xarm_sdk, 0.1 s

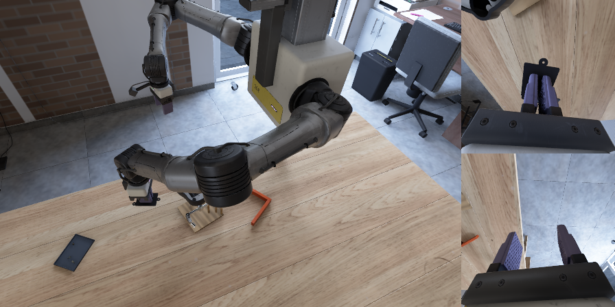R 400 -241 1019, 0 0 -100, 21 -98 0, 58. L 558 110 956, 0 -1 -100, 38 92 0, 7. Base. Camera 521 666 1701, -28 -62 -73, -92 40 2
right.set_servo_cartesian([399.8, -241.0, 1019.3, 180.0, -0.1, 12.1])
right.set_gripper_position(525)
left.set_servo_cartesian([557.6, 110.4, 956.3, -179.8, 0.3, 157.4])
left.set_gripper_position(60)
base.move(0.0, 0.0, 0.0)

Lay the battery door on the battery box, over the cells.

right.set_servo_cartesian([399.6, -241.0, 1018.7, 180.0, 0.1, 12.1])
left.set_servo_cartesian([518.2, 109.6, 974.5, -179.7, 0.2, 140.3])
left.set_gripper_position(0)
